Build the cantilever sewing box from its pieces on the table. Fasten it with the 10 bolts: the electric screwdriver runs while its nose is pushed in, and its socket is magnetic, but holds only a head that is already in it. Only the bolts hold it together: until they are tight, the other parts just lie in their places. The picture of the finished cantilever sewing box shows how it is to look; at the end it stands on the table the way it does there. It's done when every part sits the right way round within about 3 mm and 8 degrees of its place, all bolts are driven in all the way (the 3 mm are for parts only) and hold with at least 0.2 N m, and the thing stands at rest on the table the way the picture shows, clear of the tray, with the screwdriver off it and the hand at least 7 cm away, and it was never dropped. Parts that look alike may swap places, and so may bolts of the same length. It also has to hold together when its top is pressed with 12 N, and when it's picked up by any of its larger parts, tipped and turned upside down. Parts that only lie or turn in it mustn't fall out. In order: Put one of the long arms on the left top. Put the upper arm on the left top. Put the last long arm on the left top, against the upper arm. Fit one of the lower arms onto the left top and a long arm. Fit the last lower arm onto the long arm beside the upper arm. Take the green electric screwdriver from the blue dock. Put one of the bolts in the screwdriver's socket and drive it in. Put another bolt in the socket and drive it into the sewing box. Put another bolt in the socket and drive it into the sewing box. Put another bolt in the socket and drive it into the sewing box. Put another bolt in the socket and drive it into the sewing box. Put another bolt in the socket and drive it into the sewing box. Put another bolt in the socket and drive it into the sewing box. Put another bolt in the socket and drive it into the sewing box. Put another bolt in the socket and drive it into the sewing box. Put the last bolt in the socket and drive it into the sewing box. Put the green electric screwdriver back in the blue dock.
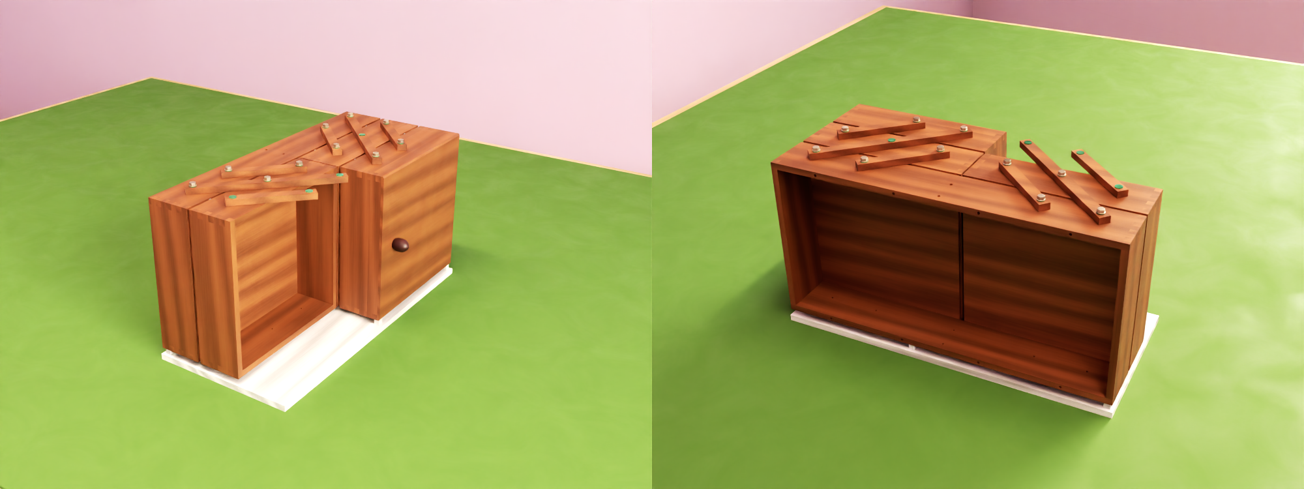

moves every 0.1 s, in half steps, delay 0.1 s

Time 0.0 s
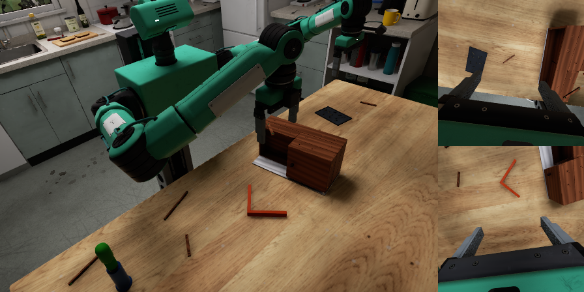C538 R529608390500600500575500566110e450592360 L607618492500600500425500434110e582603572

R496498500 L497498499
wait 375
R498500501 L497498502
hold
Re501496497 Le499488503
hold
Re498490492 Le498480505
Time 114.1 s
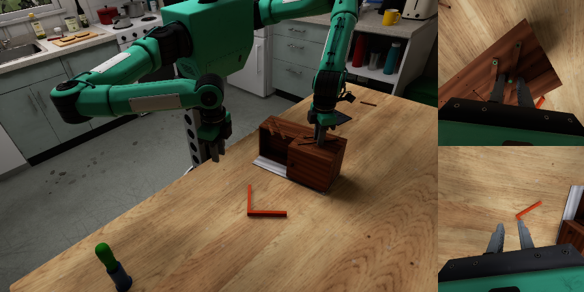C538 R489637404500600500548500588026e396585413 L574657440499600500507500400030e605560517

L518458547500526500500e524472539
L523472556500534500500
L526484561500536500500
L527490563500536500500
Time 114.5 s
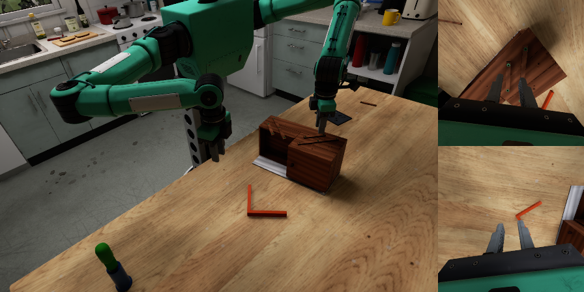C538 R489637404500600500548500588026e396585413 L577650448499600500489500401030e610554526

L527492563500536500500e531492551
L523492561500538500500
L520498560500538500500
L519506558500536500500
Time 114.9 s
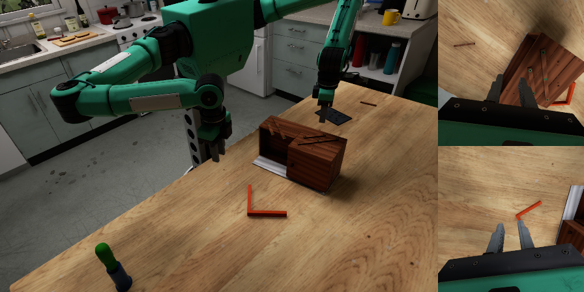C538 R489637404500600500548500588026e396585413 L582648461499600499462499407030e617552538

L522512554500536500500
L522516552502536499500
L521518553502536499500e518508536
L517520555500538500500
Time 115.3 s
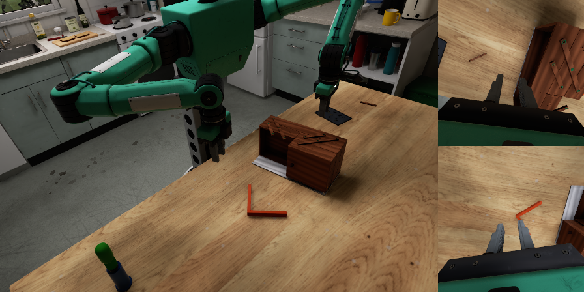C538 R489637404500600500548500588026e396585413 L587650472500600500439499421030e623554548

L518526552500538500500
L519532549500536500500
L519536549500536500500e524546542
L519540549500536500500
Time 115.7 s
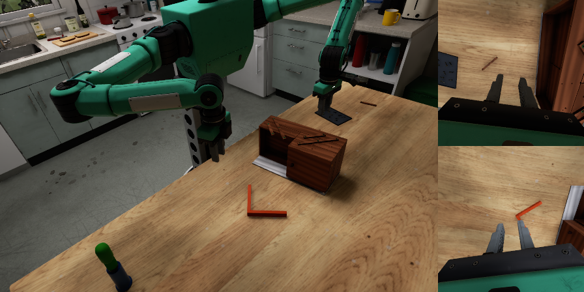C538 R489637404500600500548500588026e396585413 L591656483500600500419500441030e627556557

L518542547500536500500
L515540547500536500500e516546541
L513542548500538500500e517554546
L515544551500536500500
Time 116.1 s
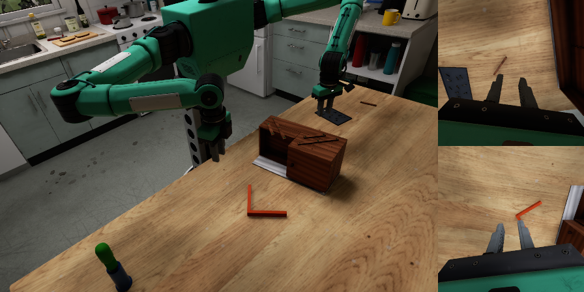C538 R489637404500600500548500588026e396586413 L595665493500600500406500466030e632566566

L517544550499536498500e510538542
L519546549499536498500e510548547
Re505498497 L517548543500532500500
L514552533500526500500
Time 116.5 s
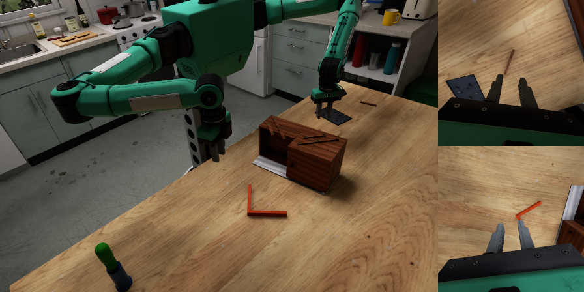C538 R489637404500600500548500588026e396585413 L598675503500600500400500493030e634576577

L507546521500516500500e502536512
L503528510e501528506
L498516505
L499506503
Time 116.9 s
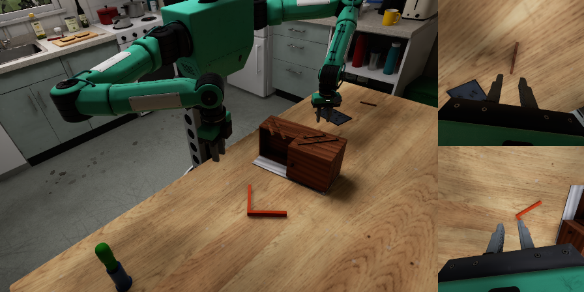C538 R489637404500600500548500588026e396585413 L600684508500600500400500506030e635583581

hold
hold
hold
L498498501
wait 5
L499498503500502500496
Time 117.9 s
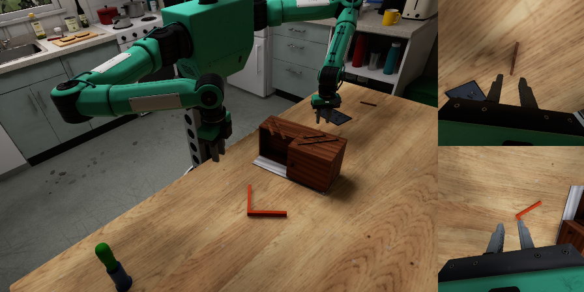C538 R489637404500600500548500588026e396586413 L600685508500600500400500505030e635584581

L499504503
L498512504
L497526502
L498540501
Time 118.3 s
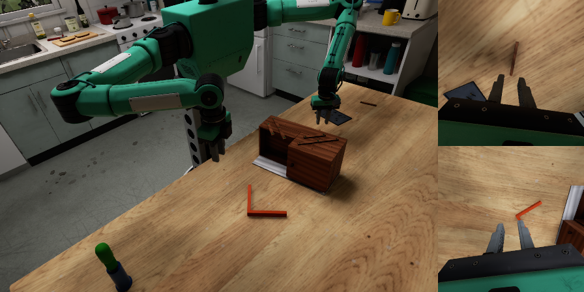C538 R489637404500600500548500588026e396586413 L600687508500600500400500506026e635584581

L498548501
L497546502
L497534502
L498520501
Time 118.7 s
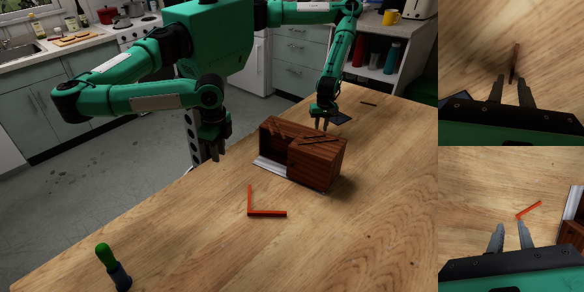C538 R489637404500600500548500588026e396586413 L600697508500600500400500506026e634590578

L498508501
hold
hold
L501500502500500500474
hold
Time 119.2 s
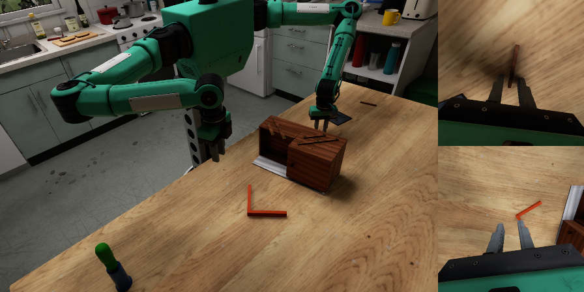C538 R489637404500600500548500588026e396586413 L599699508500600500400500506026e634592577

hold
hold
hold
hold
hold
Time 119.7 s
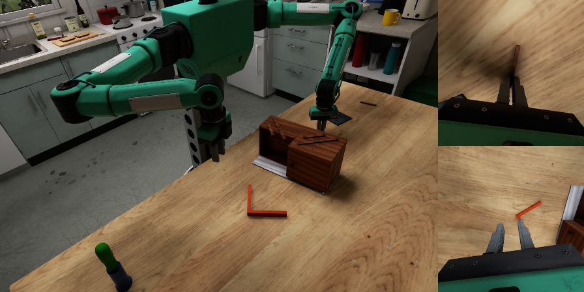C538 R489637404500600500548500588026e396586413 L600699508500600500400500506006e634592577

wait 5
R504496507500502500500 L498492501e501492493
R513494515500504500500 L498480501
R527490528501508497500e524496489 L494460497499498503500
R543488544504514495500 L487438493499496510500
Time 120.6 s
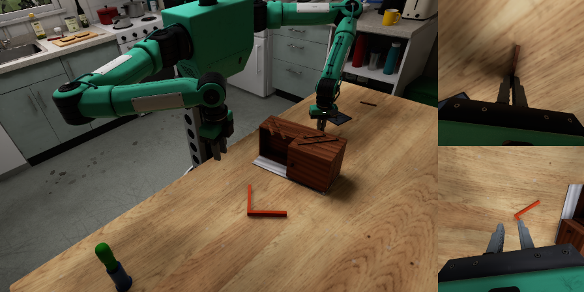C538 R491637406501600500550499587026e397587412 L599696508500600500400500506006e634590577

R557486560507518492500 L476428486497494520500
R568484572507520492500 L465432479495492528500
R574480578508524491500 L459432468494490533500
R578482580508524491500e572498477 L455436466494488538500
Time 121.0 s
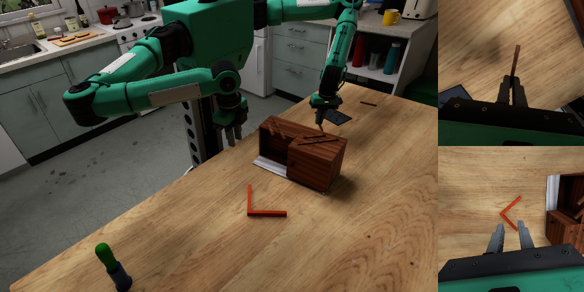C538 R504633419506600504561493579026e406586409 L594682504484599497401484501006e635584581

R577482578508524491500 L453436465494488538500e500506509
R573482576508524491500e574496481 L450434464493490536500
R571484577508524491500 L450436469493490536500e499514507
R576478577507524489500e581494489 L453434474493490536500
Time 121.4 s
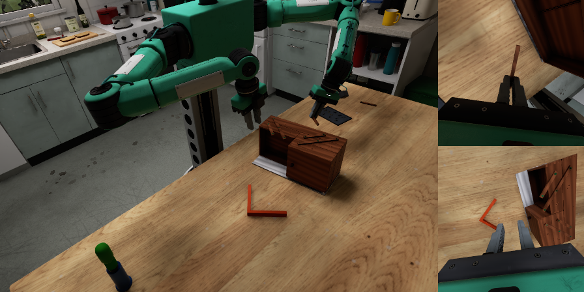C538 R520630435514599509574484566026e422586404 L583668495459591490409458494006e635585583

R575482579507524489500 L454438476493488536500
R574484578510524490500 L453440474496488537500
R574478578508522491500e590496500 L453434469496490537500
R573480576507522489500 L452432468493490536500e501520497
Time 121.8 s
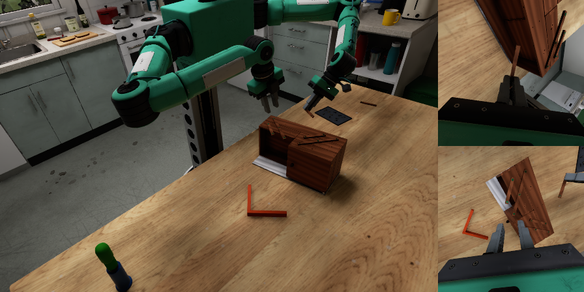C538 R537626451523597511583475550026e440586402 L574655490437576483425435489006e635587585

R563484570508520491500e582494507 L453432469493488536500
R550488557507518492500 L451432470494488538500e500530496
R537484541503512494500 L452426468493490536500
R520492528502508496500 L452430468493490536500
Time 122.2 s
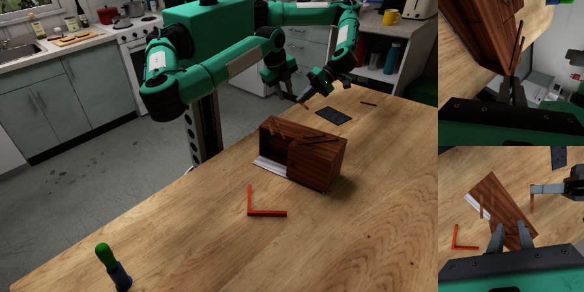C538 R550623465530595512587468537026e457584404 L564640482421555474446417487006e635591584

R508498514 L448444470495490532500
R501498506502502499500 L448460470497492527500e493542479
R498498501 L454478476496494518500
L466494485
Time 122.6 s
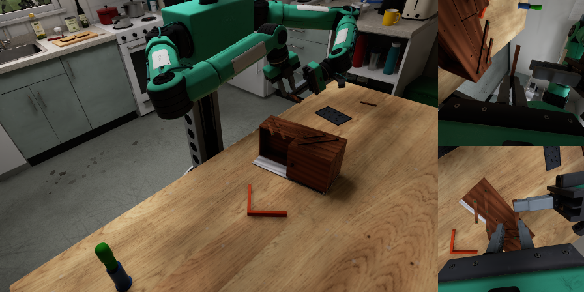C538 R552622468531594512588466534026e462583405 L554629476413536467466407487006e634597581

L480502493
R498498501 L492502498
hold
hold
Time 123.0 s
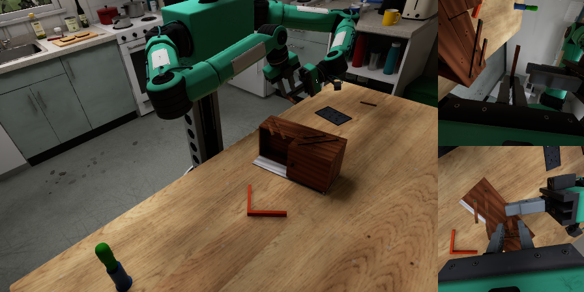C538 R552623468531594512588466534026e462583405 L550630474412535466468406488006e633600578

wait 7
R498502501
R498510501
R501518502
R505526502
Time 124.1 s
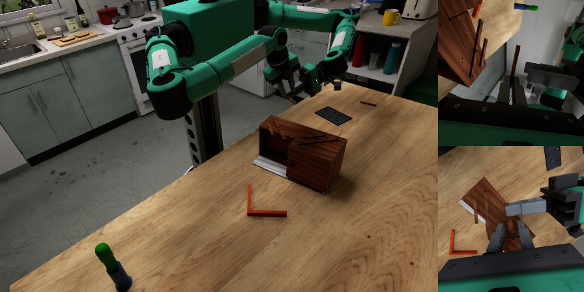C538 R552624468531594512588466534026e462584405 L550630474412535466468406488006e633600578

R505526502499502498500
R503518501
R498508501
L497498502
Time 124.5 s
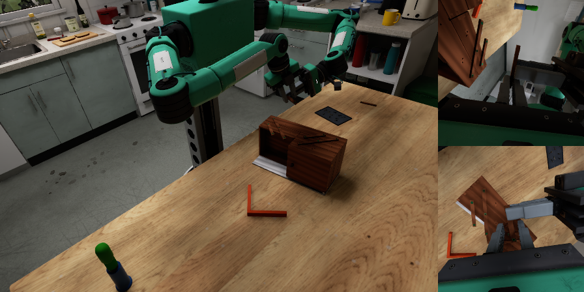C538 R554629468532594512588466534026e463586405 L550630474412535466468406488006e633600578

R498500501
R498500501500500500474
hold
hold
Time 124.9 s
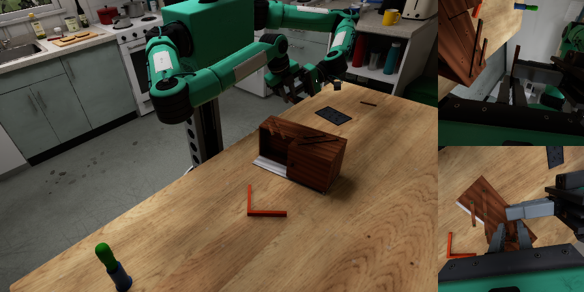C538 R554630468532594512588466534012e463587405 L550630474412535466468406488006e633600578

hold
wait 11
L498498501500500500520
hold
hold
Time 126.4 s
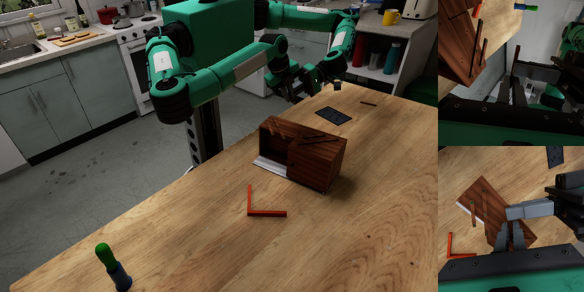C538 R553630468532594512588466533009e463587405 L550630474413535466468406488010e633600578

hold
hold
L506496503
L518492508500500500504
L536492519501498497500
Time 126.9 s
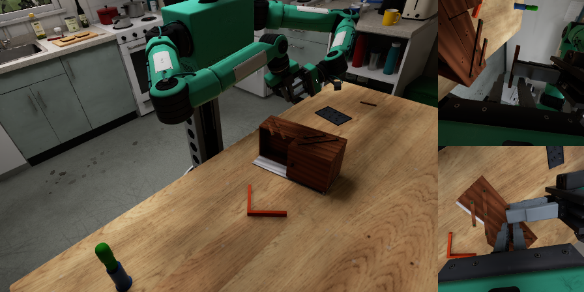C538 R553630468532594512588466534009e463587405 L551629474412535466468406488026e633600579

L555496533504498495500
R497508502498502505500 L570506546507496489500
R495520498497508511500 L579522554512492484500
R494534494495514519500 L582532559514490480500
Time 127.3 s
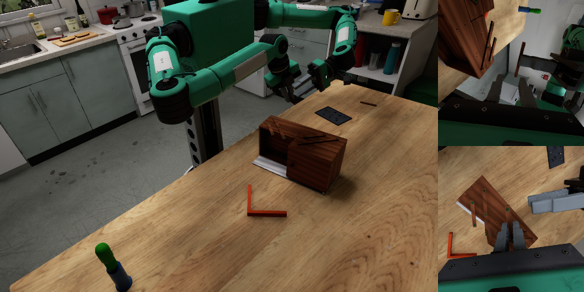C538 R553630468531594511589467533009e463587405 L562629480415539466464408484030e634597589

R495546491494518526500 L584536558516492479500e496472562
R497558490492520530500 L584538558515492478500
R495564491492520530500 L585540560517490477500
R494564494493518525500 L583542561518490478500
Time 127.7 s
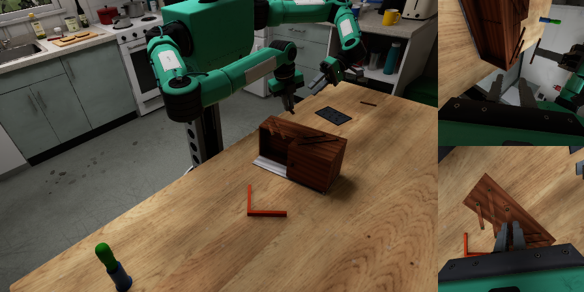C538 R553640466514599504596485522009e471588407 L581637493424555465453417472030e633592604

R493562495495514519500 L581542562515492478500
R493548495495508512500 L582540564515492478500
R494532497 L584536563516490479500e489484541
R496514498 L585534565518490478500
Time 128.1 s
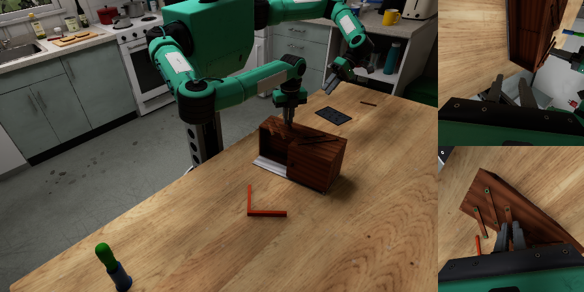C538 R552654465499600499599501513009e477592410 L599646507437570467443429459030e630589616

L585536565517490477500
L587538564515492478500
L585540560516492479500
L585536557517490477500
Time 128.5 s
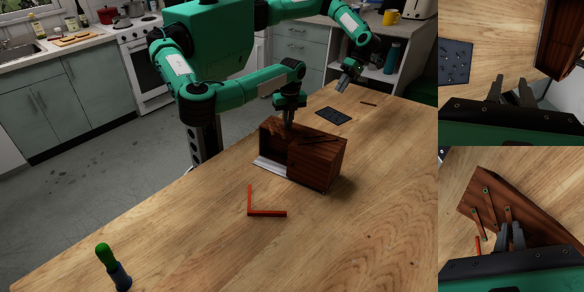C538 R552655464499600499599501512009e477594410 L619655520451582472436444447030e626587625

L588534558517490477500e493494513
L587532561515490478500
L586536562515490478500
L583536561517490477500
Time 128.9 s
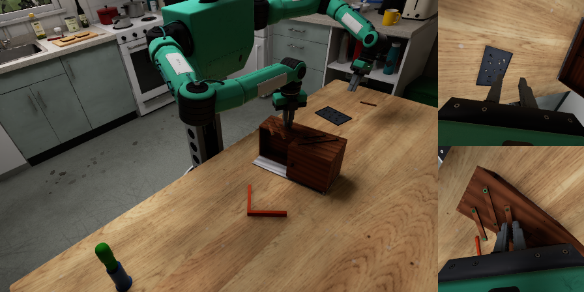C538 R552655464499600499599501512009e477593410 L638663533466592479433461437030e624586629

L583530561517490477500
L584532563516490479500
L583534566516490479500
L580536565515492478500
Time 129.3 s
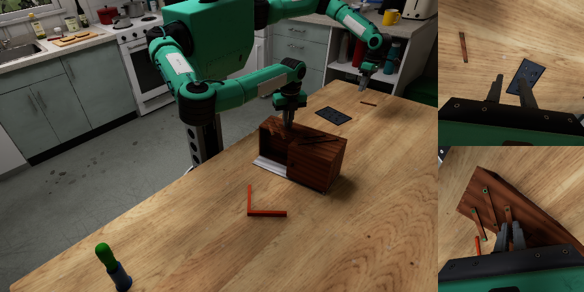C538 R552655464499600499599501512009e477593410 L657670547482598488433479428030e623587631

L573538560515492478500e505500493
L559540547512492481500
L545538530508494486500
L523534517
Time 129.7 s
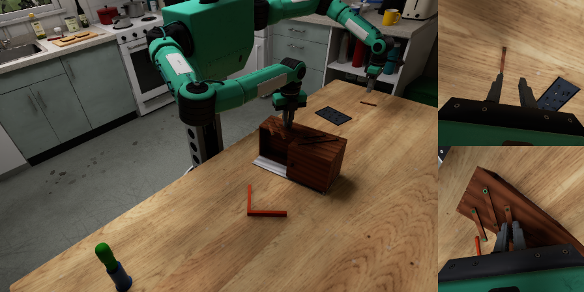C538 R552656464499600499599501512009e477594410 L673679559497600498436496423030e624588630

L506526506
L498512501
L496502500
hold
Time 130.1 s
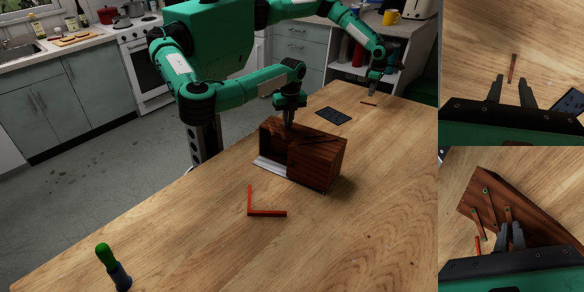C538 R552655464499600499599501512009e477594410 L676685562500600500437499422030e625589629

hold
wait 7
R498502501
R501510502
R501514502499500498500
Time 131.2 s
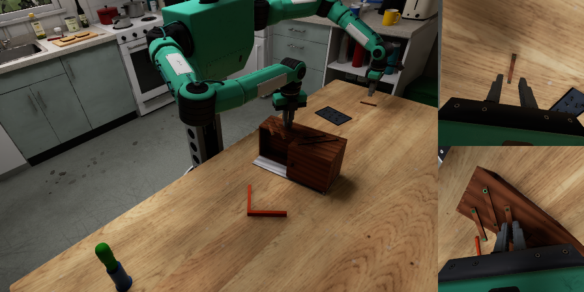C538 R552656464499600499599501512009e477594410 L676685562500600500437500422030e625589629

R498514501
R496510500
hold
hold
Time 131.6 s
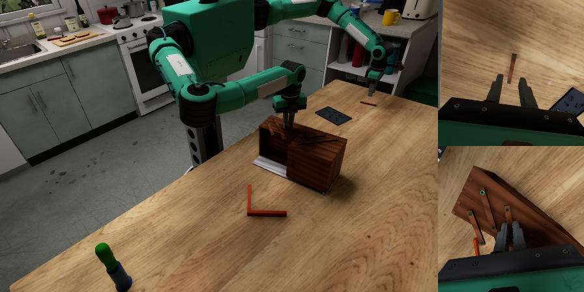C538 R552658465500600499599500512009e477595410 L676685562500600500437500422030e625589629

R497504499500500500500
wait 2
R497504499500500500514
R497504499500500500513
hold
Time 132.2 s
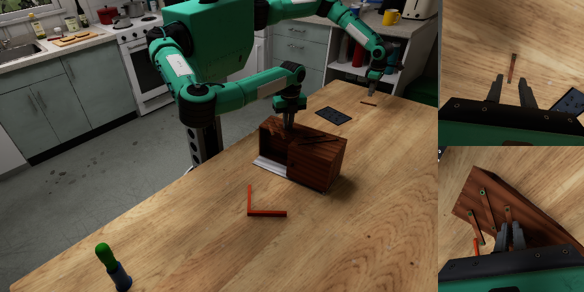C538 R552658464500600499599500512012e477595410 L676685562500600500437500422030e625589629

hold
hold
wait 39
L498498501502500499496
L498502501
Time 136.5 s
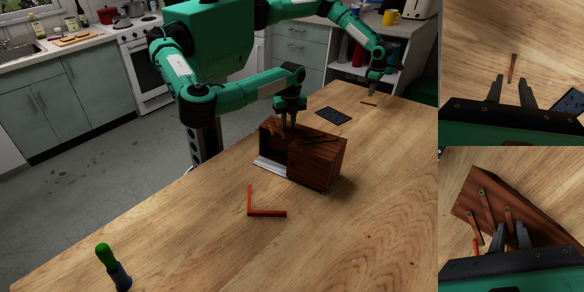C538 R552659464500600500599500513022e477596410 L676685562500600500437500422030e625589629

L497510499
L496524498
L495536498
L495542498
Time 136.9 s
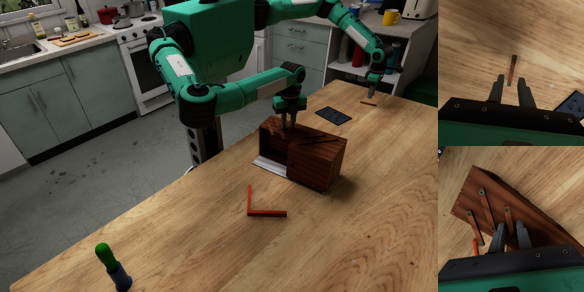C538 R552659464500600500599500513022e477596410 L676690561500600500437500422026e625590627

L496540500
L498532501
L498522501
L497510499
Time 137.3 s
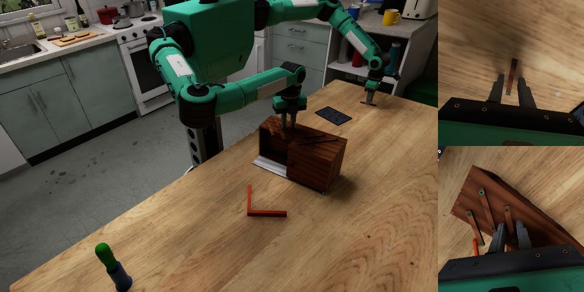C538 R552659464500600500599500513022e477596410 L676698561500600500437500422026e626593624

L497502499
hold
L498496501500500500474
hold
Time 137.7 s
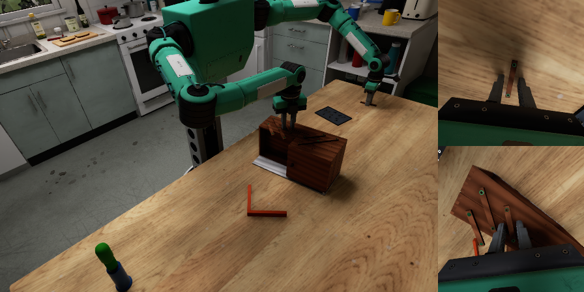C538 R552659464500600500599500513022e477596410 L676699561500600500437500422026e626594623

hold
hold
hold
hold
hold
hold
hold
hold
hold
hold
hold
L497498499
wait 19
R497496499 L497494499
R497484499 L497484499
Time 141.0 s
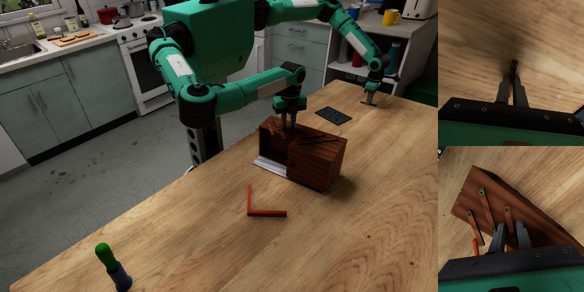C538 R552659464500600500599500513022e477596410 L676699561500600500437500422008e627594623

R494472497500502500540 L495470496e501486502
R479462484500504500500 L486452487500498500500
R463460468500508500500 L473442472500494500500
R443470447499512498500 L455448449500490500500
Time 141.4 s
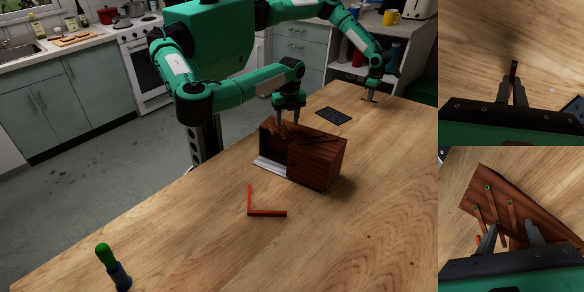C538 R550653462500600499599500510062e475593409 L674692559500600500438500422008e626591625

R425484432500516500500 L440458431500488500500
R417490427500518500500 L432462421500488500500
R416490428500518500500 L433462423500488500500
R415492431500518500500 L433462426500486500500e515492462
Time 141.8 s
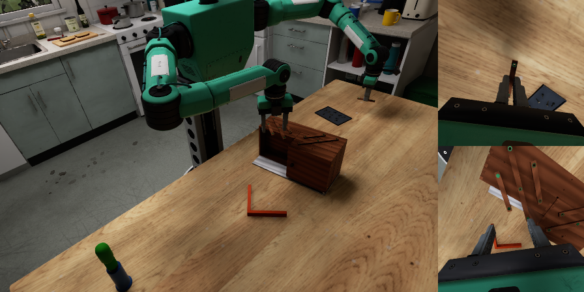C538 R534649448500600499600500498062e456591404 L662683544500600500445500416008e627590623

R414494434500516500500 L432458424498486501500
R414492434500516500500 L433458418498486501500
R413490432501518502500 L438464418500486500500
R415492431499518503500 L439464417500488500500e519492432
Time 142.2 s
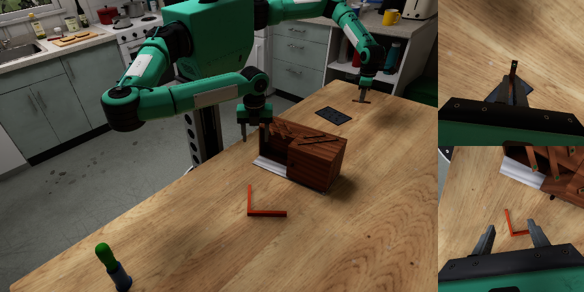C538 R517648433501600500599499486062e431589403 L648675528500600500454500411008e630589616

R415496431498518501500 L438464418501488502500
R416496428500518500500 L436464419500486500500
R416496428500518500500 L436466424500486500500
R415494431500518500500 L438462423498488501500e509490423
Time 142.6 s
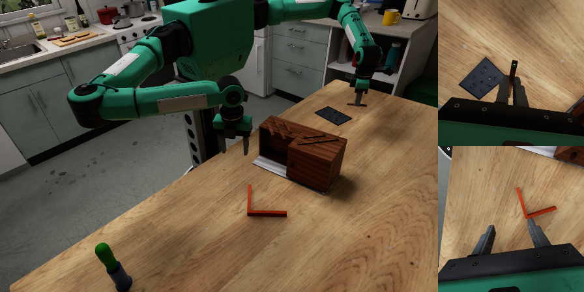C538 R499647418500600500596500472062e408587408 L635668510500600500464500407008e633587601

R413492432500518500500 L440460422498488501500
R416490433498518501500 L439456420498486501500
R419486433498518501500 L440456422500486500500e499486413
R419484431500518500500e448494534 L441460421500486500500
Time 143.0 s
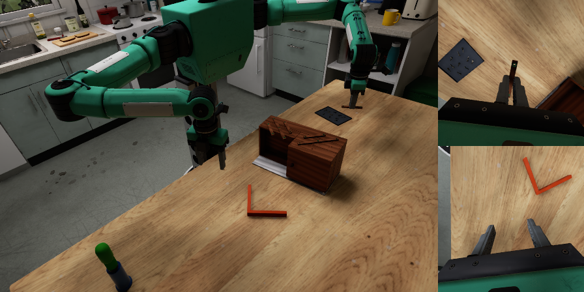C538 R480645403500600500592500460062e390585416 L621659492500600500473499404008e635585585

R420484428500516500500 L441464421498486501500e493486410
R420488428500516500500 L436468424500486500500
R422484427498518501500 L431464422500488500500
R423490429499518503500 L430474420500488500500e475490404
